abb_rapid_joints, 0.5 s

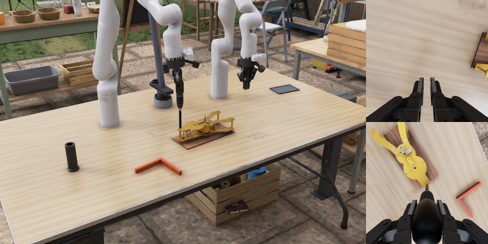R joints 45 12 26 104 -11 60 -136, 417 -144 261, 6 10 -99, 87 -50 0, 34. L joints 10 8 2 127 0 44 -19, 338 286 171, 0 0 -100, 20 -98 0, 11. Camera 1775 -952 876, -77 47 -44, 52 85 -1
T_ROB_R: MoveAbsJ [45.4,11.8,25.5,103.7,-10.7,60.3,-135.8], vmax, fine, tool0;
T_ROB_R: g_MoveTo 33.5;
T_ROB_L: MoveAbsJ [10.0,7.9,1.7,127.3,-0.5,44.5,-19.3], vmax, fine, tool0;
T_ROB_L: g_MoveTo 11.0;

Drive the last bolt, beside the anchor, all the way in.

T_ROB_R: MoveAbsJ [45.6,11.6,25.5,103.7,-10.6,60.5,-136.1], vmax, fine, tool0;
T_ROB_R: g_MoveTo 24.3;
